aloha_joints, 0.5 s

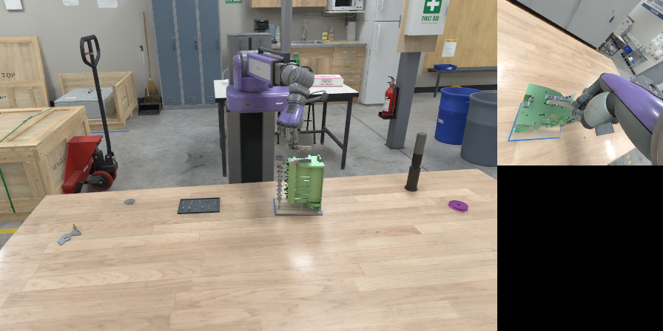R joints -13 91 30 -28 -65 51, 656 69 232, 3 1 -100, 85 -53 2, 0, tips 15 40 122, 23 54 121, 6 55 122, -8 29 64, -17 31 57. Torso joints 679. Base. Camera 1733 -184 659, -91 8 -42, 10 100 -1
[-0.223, 1.594, 0.030, -0.486, -1.127, 0.893, 0.00, 0.015, 0.040, 0.122, 0.023, 0.054, 0.121, 0.006, 0.055, 0.122, -0.008, 0.029, 0.064, -0.017, 0.031, 0.057, 0.679, 0.000, 0.000, 0.000]

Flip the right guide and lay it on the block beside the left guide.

[-0.229, 1.538, 0.028, -0.520, -1.077, 0.951, 0.00, 0.015, 0.048, 0.119, 0.023, 0.051, 0.120, 0.006, 0.050, 0.121, -0.008, 0.029, 0.063, -0.016, 0.031, 0.058, 0.679, 0.000, 0.000, 0.000]
